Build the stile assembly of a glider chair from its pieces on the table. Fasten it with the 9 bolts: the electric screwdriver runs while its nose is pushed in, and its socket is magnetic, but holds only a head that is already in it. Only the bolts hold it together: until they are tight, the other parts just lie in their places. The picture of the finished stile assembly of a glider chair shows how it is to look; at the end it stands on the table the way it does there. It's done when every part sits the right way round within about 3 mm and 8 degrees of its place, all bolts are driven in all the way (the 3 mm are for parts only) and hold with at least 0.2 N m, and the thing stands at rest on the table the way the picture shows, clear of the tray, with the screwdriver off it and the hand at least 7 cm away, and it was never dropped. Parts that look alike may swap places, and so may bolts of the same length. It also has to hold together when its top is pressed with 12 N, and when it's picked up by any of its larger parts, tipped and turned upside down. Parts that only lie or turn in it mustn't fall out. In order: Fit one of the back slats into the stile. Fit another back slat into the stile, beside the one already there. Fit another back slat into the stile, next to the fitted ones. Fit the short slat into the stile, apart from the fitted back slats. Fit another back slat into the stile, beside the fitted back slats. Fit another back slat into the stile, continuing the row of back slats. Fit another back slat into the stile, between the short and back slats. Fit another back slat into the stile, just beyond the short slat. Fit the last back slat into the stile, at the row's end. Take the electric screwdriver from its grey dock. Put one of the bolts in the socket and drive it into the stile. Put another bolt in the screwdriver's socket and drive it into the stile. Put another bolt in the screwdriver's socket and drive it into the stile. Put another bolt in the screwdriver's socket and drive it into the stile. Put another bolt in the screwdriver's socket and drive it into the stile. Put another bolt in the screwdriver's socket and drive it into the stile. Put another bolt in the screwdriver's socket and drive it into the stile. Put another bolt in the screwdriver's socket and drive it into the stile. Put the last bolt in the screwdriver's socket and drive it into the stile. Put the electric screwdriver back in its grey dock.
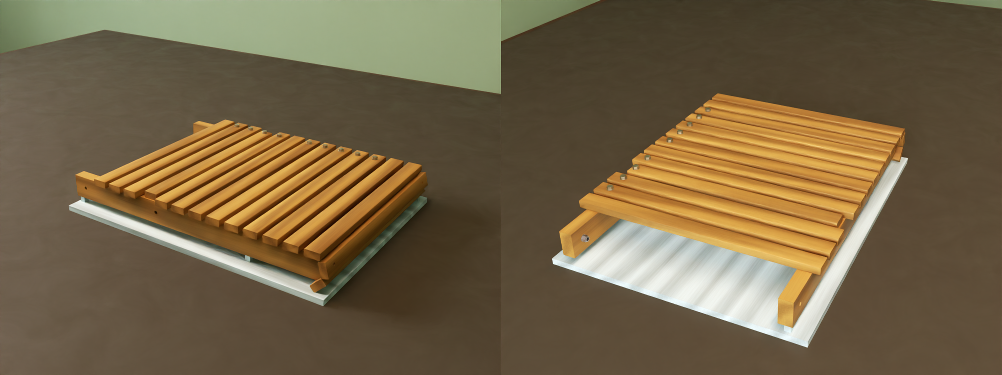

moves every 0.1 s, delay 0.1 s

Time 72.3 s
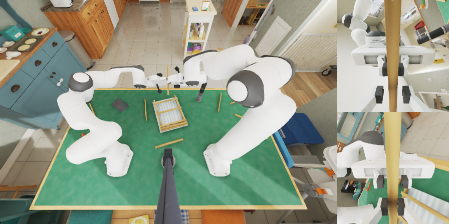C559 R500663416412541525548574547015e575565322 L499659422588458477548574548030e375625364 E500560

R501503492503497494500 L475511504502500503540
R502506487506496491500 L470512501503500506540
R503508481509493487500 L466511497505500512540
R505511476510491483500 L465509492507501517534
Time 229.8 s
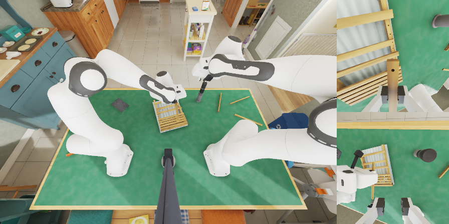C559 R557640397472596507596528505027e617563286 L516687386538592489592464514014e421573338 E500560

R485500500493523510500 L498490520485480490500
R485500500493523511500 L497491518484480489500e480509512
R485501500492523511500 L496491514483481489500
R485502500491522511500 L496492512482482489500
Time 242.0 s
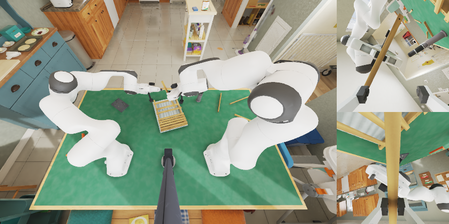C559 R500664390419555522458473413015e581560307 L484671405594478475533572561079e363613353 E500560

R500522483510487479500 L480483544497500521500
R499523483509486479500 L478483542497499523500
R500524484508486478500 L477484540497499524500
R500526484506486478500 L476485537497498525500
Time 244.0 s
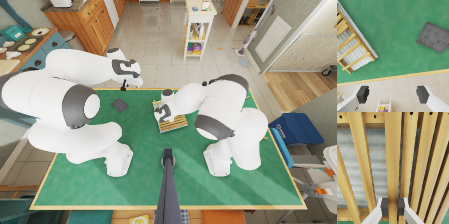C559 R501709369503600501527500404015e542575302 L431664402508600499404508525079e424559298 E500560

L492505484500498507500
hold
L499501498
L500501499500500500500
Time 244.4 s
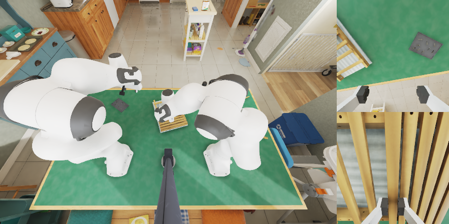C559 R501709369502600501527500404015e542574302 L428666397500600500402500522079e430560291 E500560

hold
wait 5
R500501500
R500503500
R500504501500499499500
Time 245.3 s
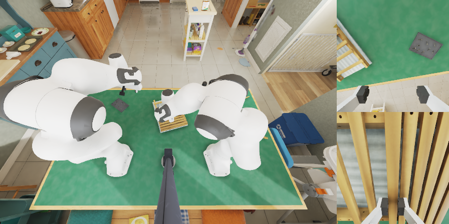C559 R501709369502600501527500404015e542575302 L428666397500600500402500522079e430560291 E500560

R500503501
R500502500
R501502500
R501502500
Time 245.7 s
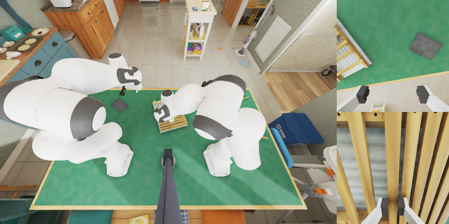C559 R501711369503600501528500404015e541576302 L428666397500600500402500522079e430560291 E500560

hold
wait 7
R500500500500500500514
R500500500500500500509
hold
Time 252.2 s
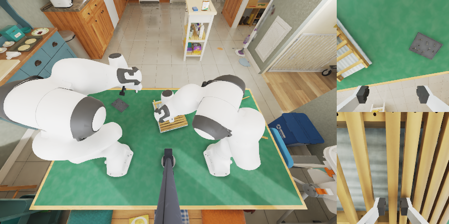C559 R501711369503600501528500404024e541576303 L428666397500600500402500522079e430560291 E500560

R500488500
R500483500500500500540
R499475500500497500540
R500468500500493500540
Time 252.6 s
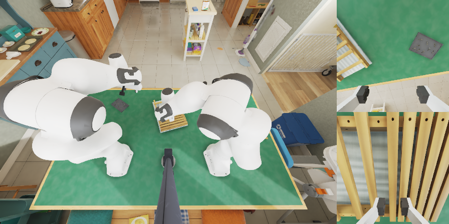C559 R501706369503600501529500404032e544573302 L428666397500600500402500522079e430560291 E500560

R501462501500488500540
R501457501499483499500
R503453502499478499500
R506452503500474499500
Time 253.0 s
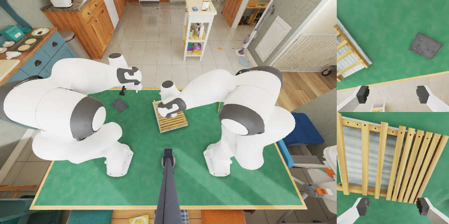C559 R501689369503600501548499412079e559565302 L428666397500600500402500522079e430560291 E500560

R513454505500473499500
R519456506500473499500
R527461509499473499500e565501516
R531467511499473499500
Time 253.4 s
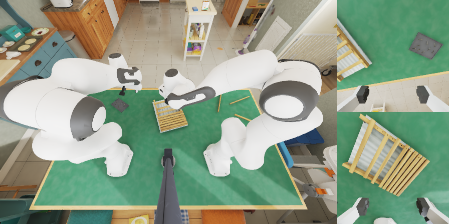C559 R508670371503600503579500438079e586560308 L428666397500600500402500522079e430560291 E500560

R535474513499473498500
R537478513500473498500e549511503
R540484514500473498500
R542489515500473499500
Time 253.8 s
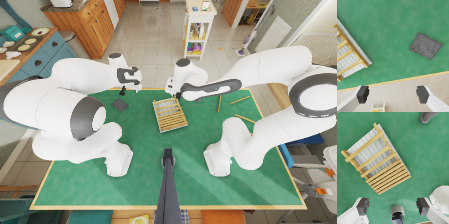C559 R522659376503600503597498475079e610563312 L428666397500600500402500522079e430560291 E500560

R543494515499473498500e540516497
R544496515499473498500
R544498514500473498500e536518494
R545499514500473498500
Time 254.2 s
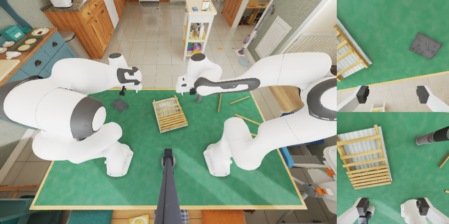C559 R538657382503600504599497511079e628570311 L428666397500600500402500522079e430560291 E500560

R547499514500473498500e533521489
R549499514500474498500
R549499515500474498500e529522485
R548499515500473498500
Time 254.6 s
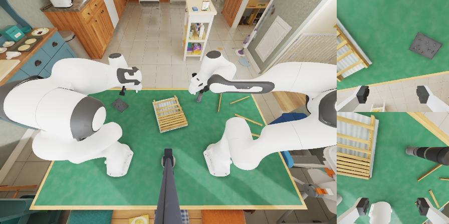C559 R561656388503600505584495554079e643579306 L428666397500600500402500522079e430560291 E500560

R548499515500473498500e523522486
R548499514500474498500
R548499514499474498500e518521486
R548500514499473498500
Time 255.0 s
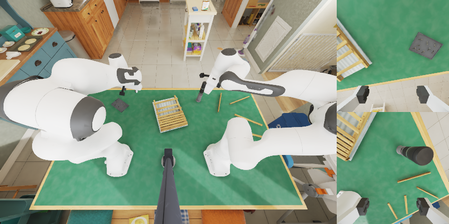C559 R578656394502600506560494580079e654589300 L428666397500600500402500522079e430560291 E500560

R547501514500473498500e514519488
R546502513500474497500
R546504512500474497500e511518489
R544507512500474498500
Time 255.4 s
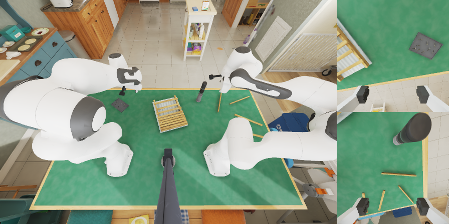C559 R598657399502600507523493597079e660597294 L428666397500600500402500522079e430560291 E500560

R544512511500474498500
R541516511500473497500e509518494
R540522510500473497500
R537528510500474498500
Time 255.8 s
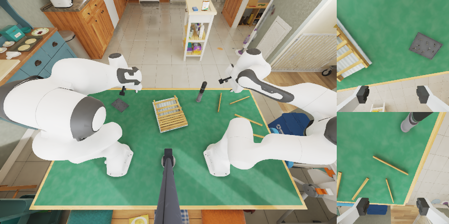C559 R618663405502600508476493597079e665605291 L428666397500600500402500522079e430560291 E500560

R535532509500474498500e508520497
R531536508501474497500
R525541506501474497500
R518545504500474497500e506521501
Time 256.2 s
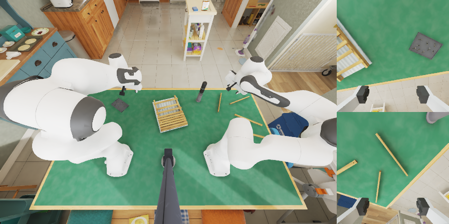C559 R631675408502600508444494583079e668614290 L428666397500600500402500522079e430560291 E500560

R510548502500473497500
R504549501501473497500
R501546500501476497500e504519505
R500541500500480498500
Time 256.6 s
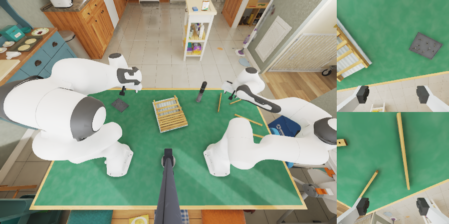C559 R637698409502600509413497550079e670623292 L428666397500600500402500522079e430560291 E500560

R499530500500485499500
R500520500500490499500
R501510500501495499500
R500503501
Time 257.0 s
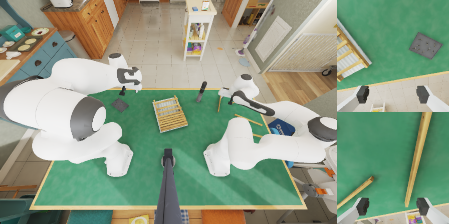C559 R636710409502600509405499531079e671628294 L428666397500600500402500522079e430560291 E500560

hold
hold
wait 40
R499501502499500500460
R498502507499500500460
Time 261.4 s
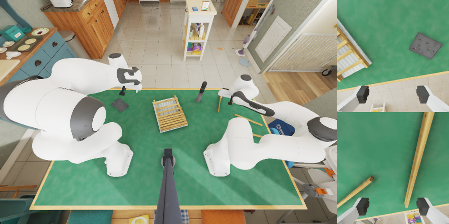C559 R636710409502599510405499531079e671628294 L428666397500600500402500522079e430560291 E500560

R496504514498501501460e500508517
R494505522497502502460
R492506528496501503466
R492507530496501502500
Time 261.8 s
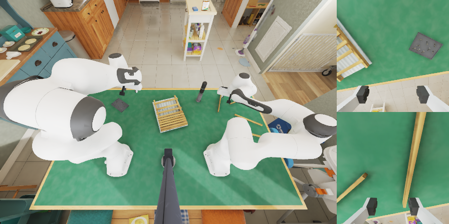C559 R635712415501600507405498532045e671631301 L428666397500600500402500522079e430560291 E500560

R493509528496502502500
R493510523497501501500
R496511516498501501500
R497513508
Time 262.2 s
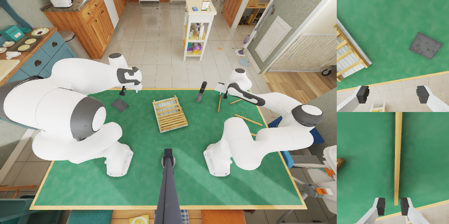C559 R632715427497600501406497534025e668634315 L428666397500600500402500522079e430560291 E500560

R499513502e498500506
R500511501e498495504
R501506501
hold
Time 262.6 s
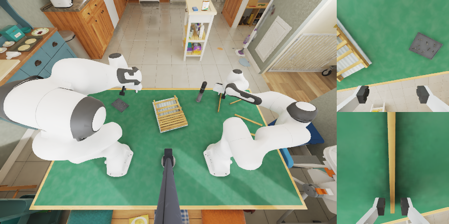C559 R631720429497600500406497535025e667635319 L428666397500600500402500522079e430560291 E500560

R500501500
hold
hold
hold
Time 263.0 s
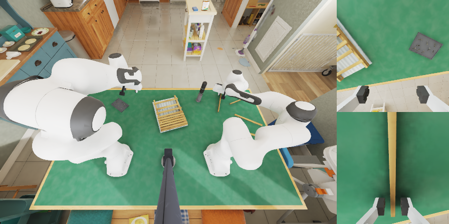C559 R631721429497600500406497535025e667635319 L428666397500600500402500522079e430560291 E500560

hold
hold
hold
hold
R500500500500500500474
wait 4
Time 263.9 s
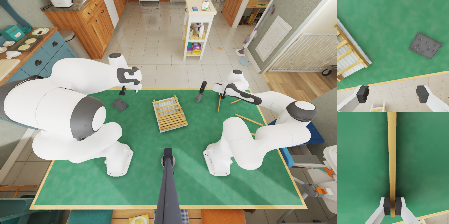C559 R631721429497600501406497535007e667635319 L428666397500600500402500522079e430560291 E500560

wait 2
R500496500
R500491500
R500483500
R500477500500501500500
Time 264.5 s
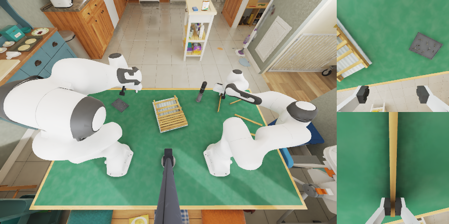C559 R631720429497600501406497535006e667634319 L428666397500600500402500522079e430560291 E500560

R500467500500505501500 L502499500500503499500
R500459500499508501500 L505498501500506498460
R500452500499512502500 L511496503500511497460
R499449500498516502500 L516494504500516496460
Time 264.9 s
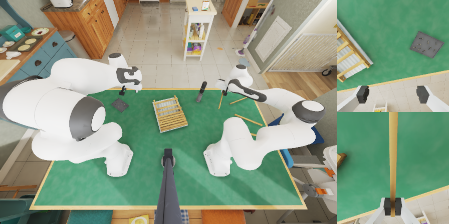C559 R631706429496600501409496541006e667627317 L429666397501600500404501526079e430560291 E500560

R498447499498519503500e497479493 L521492505500521494460
R494446499498520503500 L524492505500524493473
R490448497498521504500 L526491506501526493500
R484450495497521504500e495480495 L526491506502526492500
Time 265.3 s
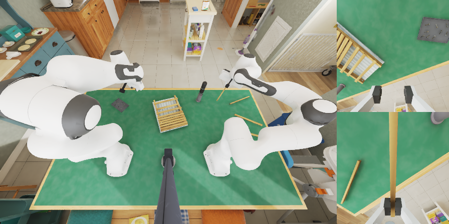C559 R630684428493600501423494564006e666618313 L437663399509600499416508554029e427560292 E500560

R478453491497522504500 L526491506503526492500
R471457489496522504500 L526492506504526492500
R464462486496523504500e494483496 L526492506504526492500
R460468485495524505500 L526493506505526491500
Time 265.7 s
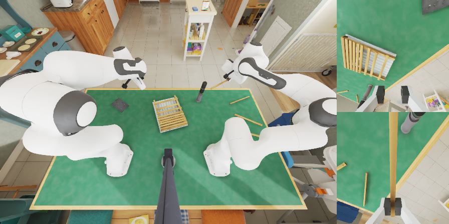C559 R621664425488599500448494585006e663609311 L449659401519598497445513582027e424559295 E500560

R458475484495525506500 L525494506506526491500
R455481483494526506500 L525495506506525491500
R453489482493526507500e496491497 L526495505507525491500
R450494482493525507500 L526495506508524491500
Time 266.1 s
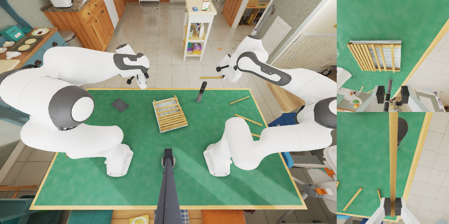C559 R603653418480598498484499599006e661602308 L460656404530595495483511598027e421559300 E500560

R450498482492525507500e496494500 L525496506508524491500
R448499481492525507500 L525497506508524491500
R448500481491525508500 L526497506510524490500
R448500481491525508500e495493504 L526497506511524490500
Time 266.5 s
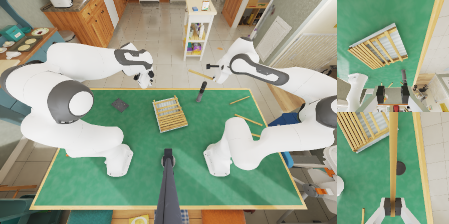C559 R582651410471596497522510597006e658598308 L471655406540591493520499598027e419560305 E500560

R449499481490525508500 L525499505511523490500
R448499481489524508500e493493507 L525499505511523490500
R449499481488523508500 L526500506512522490500
R451501482487523509500 L526501506513522490500
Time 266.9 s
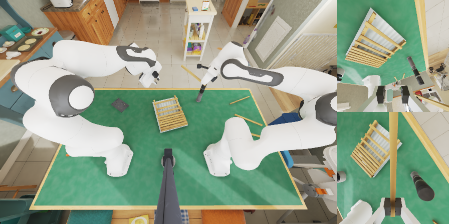C559 R560651402460592495554528579006e655593311 L482654409550586491552478583027e419561311 E500560

R452500482487523509500e491493510 L526501506514522490500
R454500482486523509500 L526501506514521490500
R456500483486522509500 L526501506514521490500
R458502484485521509500e490495513 L526502506515520490500e495507520
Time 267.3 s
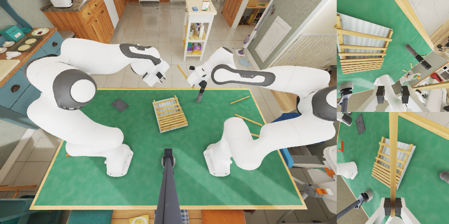C559 R540651394448585493573548549006e650589315 L493654411559580490570455555027e418563319 E500560

R462507486484520509500 L527504505515519490500
R466513487483520509500 L526506504514517491500
R472519490485518508500 L524509502511513492500
R479523492487515507500 L523512501508509494500
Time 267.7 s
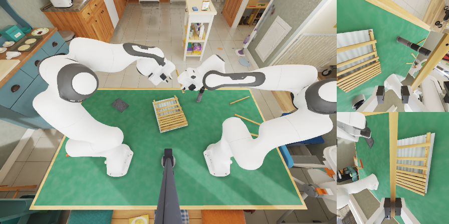C559 R524653388436576491575565511006e645587321 L504656414567573488574436522027e416567328 E500560

R486521495490510506500 L518513500505505497500
R492516498494507504500 L513510499502502499500
R497509499497504502500 L507505499
hold
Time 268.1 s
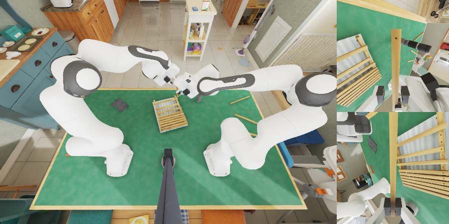C559 R517662386429569491570571489006e642588328 L512660414570571487572431509027e417570335 E500560

R500500501500500500500
L500500500
hold
hold
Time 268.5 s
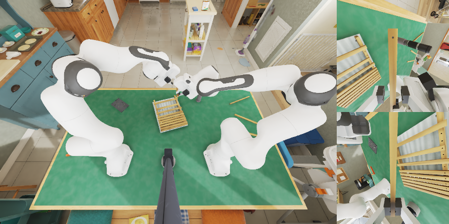C559 R517663386428569491569571487006e642588328 L513661413570571488572431509027e417571335 E500560

hold
L501501500
L503504499
L507507498
L510510498
L509509498
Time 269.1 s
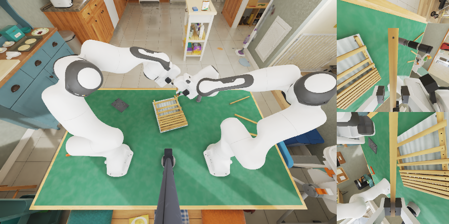C559 R517663386428569492569571487006e642588328 L514662413570571488572431509027e417571336 E500560

L506507499
L504504499
L503503499
L502502499
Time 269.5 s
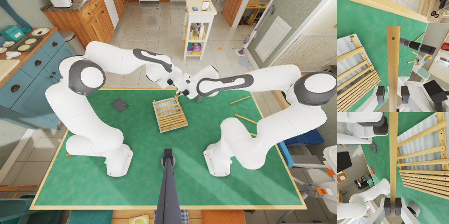C559 R517663386428569492570571487006e642588328 L517665413570571487572431509027e418573339 E500560

L501502500
L501501500
hold
hold
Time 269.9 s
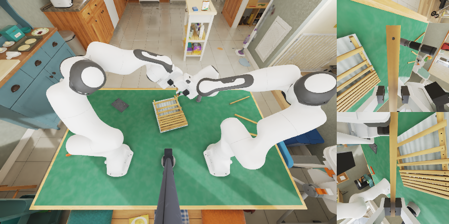C559 R517663386428569492569571487006e642588328 L518666412570571488572431509027e418574339 E500560

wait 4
L500500500499500500496
hold
hold
L500500500500500500496
hold
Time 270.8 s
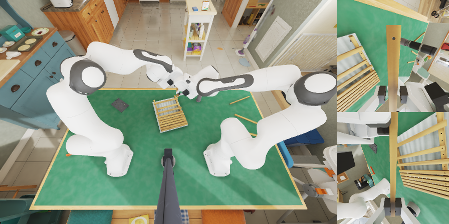C559 R517663386428569492569571487006e642588328 L518666412570571487572431510023e418574339 E500560

L500500500500500500496
hold
L500500500500500500496
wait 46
R500500500500500500524
hold
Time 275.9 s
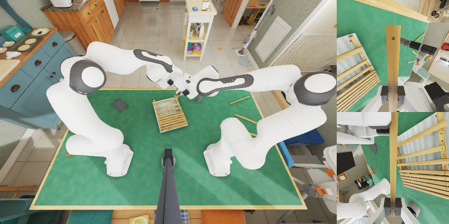C559 R517663386428569491569571487006e642588328 L518666412570571487572431510015e418574339 E500560

hold
hold
hold
hold
